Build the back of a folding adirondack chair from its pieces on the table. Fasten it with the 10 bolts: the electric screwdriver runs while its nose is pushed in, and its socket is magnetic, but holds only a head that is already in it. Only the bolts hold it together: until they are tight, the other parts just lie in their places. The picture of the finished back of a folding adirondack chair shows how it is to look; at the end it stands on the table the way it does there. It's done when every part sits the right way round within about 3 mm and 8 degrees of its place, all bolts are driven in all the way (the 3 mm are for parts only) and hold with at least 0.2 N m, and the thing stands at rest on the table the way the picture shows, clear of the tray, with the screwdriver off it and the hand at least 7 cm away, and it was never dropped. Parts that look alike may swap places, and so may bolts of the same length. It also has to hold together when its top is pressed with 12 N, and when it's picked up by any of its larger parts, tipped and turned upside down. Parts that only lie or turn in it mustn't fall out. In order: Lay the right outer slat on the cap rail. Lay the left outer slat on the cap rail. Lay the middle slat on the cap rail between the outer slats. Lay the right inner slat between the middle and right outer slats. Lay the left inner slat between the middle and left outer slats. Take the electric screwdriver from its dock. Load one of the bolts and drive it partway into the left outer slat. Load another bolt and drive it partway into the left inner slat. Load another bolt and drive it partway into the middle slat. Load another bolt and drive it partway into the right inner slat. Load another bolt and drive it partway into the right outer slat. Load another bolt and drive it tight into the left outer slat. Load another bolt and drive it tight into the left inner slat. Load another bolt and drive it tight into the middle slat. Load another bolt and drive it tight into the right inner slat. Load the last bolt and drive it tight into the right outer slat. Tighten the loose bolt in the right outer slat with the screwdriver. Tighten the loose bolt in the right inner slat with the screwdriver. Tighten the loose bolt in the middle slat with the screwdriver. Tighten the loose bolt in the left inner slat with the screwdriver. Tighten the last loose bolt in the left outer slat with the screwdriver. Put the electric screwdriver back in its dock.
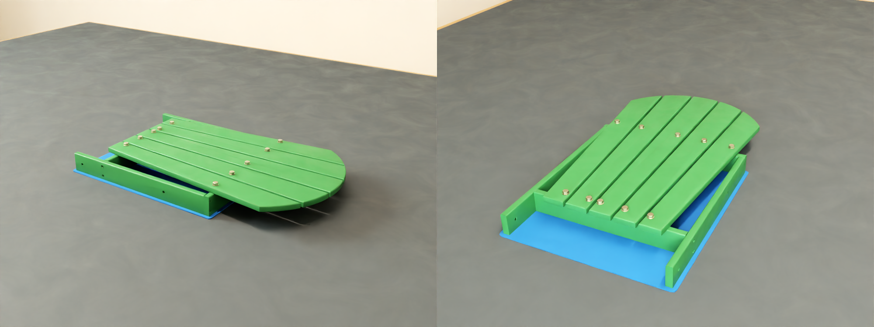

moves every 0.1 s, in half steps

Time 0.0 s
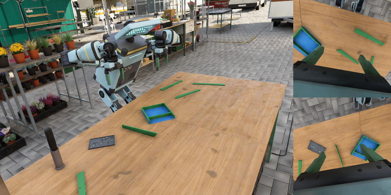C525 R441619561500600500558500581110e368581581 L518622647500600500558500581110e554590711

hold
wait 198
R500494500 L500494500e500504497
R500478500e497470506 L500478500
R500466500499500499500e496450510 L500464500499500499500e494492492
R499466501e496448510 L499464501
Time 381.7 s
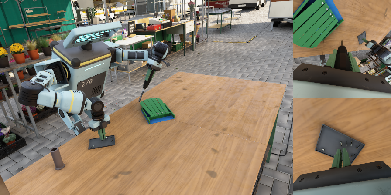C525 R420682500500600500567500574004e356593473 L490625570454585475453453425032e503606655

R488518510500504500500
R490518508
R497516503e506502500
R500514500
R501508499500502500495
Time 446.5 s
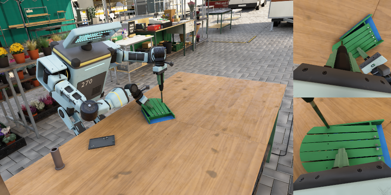C525 R493678581556578526542500409000e405643515 L512643599500600499442499419032e501614671

L503508500
hold
hold
hold
hold
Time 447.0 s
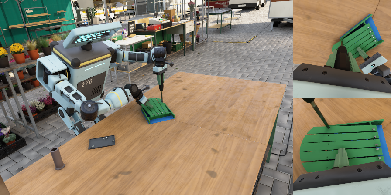C525 R493678581556578526542500409000e405643515 L512643599500600499442499419032e501614671

hold
hold
hold
L501508501
hold
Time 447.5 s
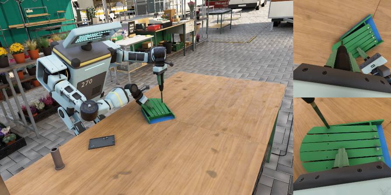C525 R493678581556578526542500409000e405643515 L512643599500600499442499418032e501614671

hold
hold
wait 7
Le495530487
hold
hold
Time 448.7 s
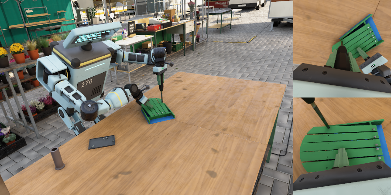C525 R493678581556578526542500409000e405643515 L512643599500600499442500419032e500618670

hold
hold
hold
hold
hold
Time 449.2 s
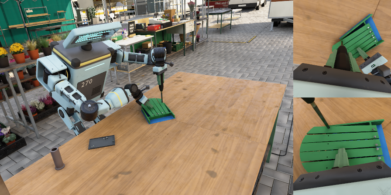C525 R493678581556578526542500409000e405643515 L512643599500600499442499419032e500618670

hold
hold
hold
hold
hold
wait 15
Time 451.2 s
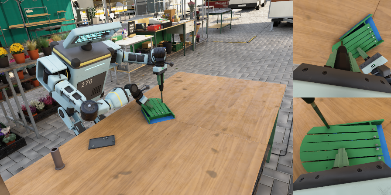C525 R493678581556578526542500409000e405643515 L512643599500600499442499419032e500618670

hold
hold
hold
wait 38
L503504500
R500504500 L503500500e502488504
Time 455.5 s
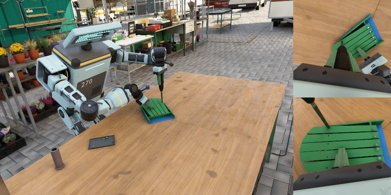C525 R493678581556578526542500409000e405643515 L512643599500600499442499419032e500618670

R500502500 L501496501
R499496499 L500492500500500500500e504482504
R494484497500502503500 L498486496
R491474492502504504500 L492474488497500506500e505474494
R478472477506508508500 L479464473494500513500e507462490
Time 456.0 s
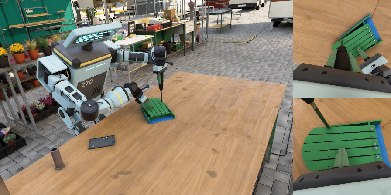C525 R492675580555580525540501409000e405641514 L511640598498600499442498419032e502613670

R461480462508514515514 L468466458488500519500e508460485
R445492447510520522509 L456466441484500526500e509460478
R435498438510526525500e461498454 L449464432482500532500e507462471
R427502431511530526500 L445462426480500534500
R427502431511530526500 L447462428482500532500
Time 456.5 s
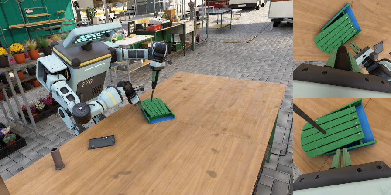C525 R477672565544587522519515403008e396641503 L499631582473595485446472421032e503604663

R427504431510530528500 L453466436483500531500
R426504430508530529500 L462470447486500525500
R425504431507532528500 L473480464490500517500
R426502433506532527500 L483488480493500510500
R423504433504532528500
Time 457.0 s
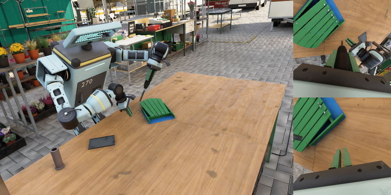C525 R459673549529594519489523403008e381641493 L490625570456586475453454425032e503606654

R423504433503534527500
R425504431501534528500 L500498500
R424502429500534527500
R424502429498534526500
R426502430498534526500e442476472
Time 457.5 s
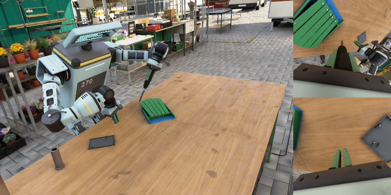C525 R436674528509599514451517414008e365637484 L490624570455586475453453425032e503606654

R427502431498534526500
R432502432495532523500
R441510443495528520500
R453518457497522516500
R470524470496514510500
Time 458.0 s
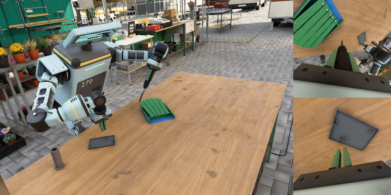C525 R419676512494599511428503431008e351632480 L490624570455586475453453425032e503606654

R485524484497506506500
R494520495
R497514500
hold
hold
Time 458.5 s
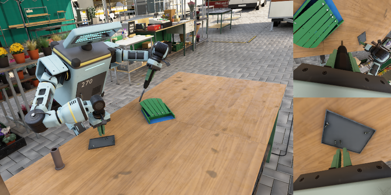C525 R417680510491599510426500433008e349633480 L490624570455586475453453425032e503606654

hold
hold
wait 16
R500500500503500503500
R501504499509500508500
R504506496516498515500
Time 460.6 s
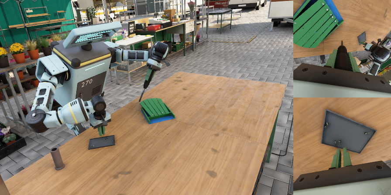C525 R417681509487598515426500433008e350634480 L490624570455586475453453425032e503606654

R505510494524496522500e534496501
R505510494525496523500e538486497
R505510494521498519500
R504510496513498512500e523492499
R501512499
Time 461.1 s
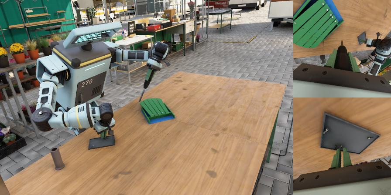C525 R419684508471591531428501431008e358632480 L490624570455586475453453425032e503607654

R500512500e503492497
R499512501
R500506500500502500492
R500504500
R500500500500500500500
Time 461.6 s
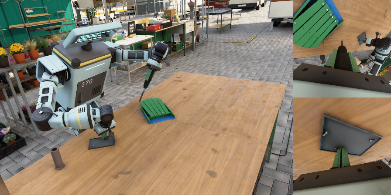C525 R419686508471590531427501431002e358631480 L490624570455586475453453425032e503606654

hold
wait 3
R499498499
R498498496
R498498493
R497500492
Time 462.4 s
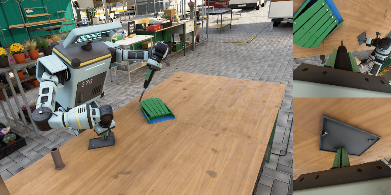C525 R418685507471590531427500431002e358631480 L490624570455586475453453425032e503606654

R498500493
R498502496
hold
R500502500500500500515
R500500500500500500507
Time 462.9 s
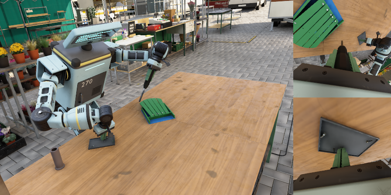C525 R418686506471590531427500431002e358631480 L490624570455586475453453425032e503606654

hold
hold
R500500500496500496500
R500502500487500488500
R500504500478500480500
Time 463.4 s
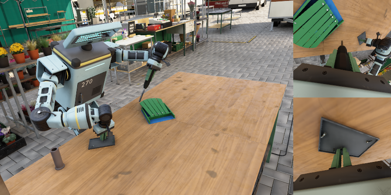C525 R418686506475593527427500431007e356630479 L490624570455586475453453425032e503606654

R500504500472500474500
R500502500470500470500
R501502499472500472500
R501502499476500478500
R500502500487500488500
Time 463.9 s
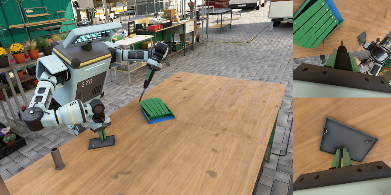C525 R418686506497600504428500431007e347629478 L490624570455586475453453425032e503607654

R500502500496500496493
R500502500
hold
hold
hold
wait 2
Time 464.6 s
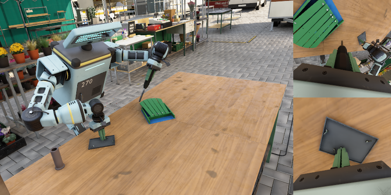C525 R418687506500600500428500431002e346629478 L490624570455586475453453425032e503606654

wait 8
R500498500
R500494500
R501484499
R500474500
R500462500
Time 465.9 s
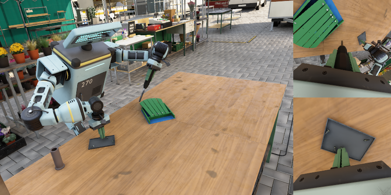C525 R418683506500600500428500431002e347628478 L490624570455586475453453425032e503606654

R501454501
R510454509503492497500
R518460522505484491500
R531466537508474483500
R546476550510462477500e518498501
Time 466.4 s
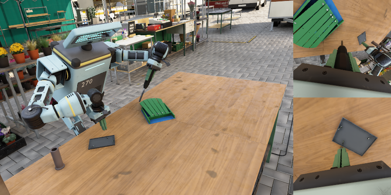C525 R424672512509599505439509421002e349625477 L490624570455586475453453425032e503606654

R557482560510454471500
R561484564508452467500
R561486566505452464500
R560486565502452462500
R560484568501454460500
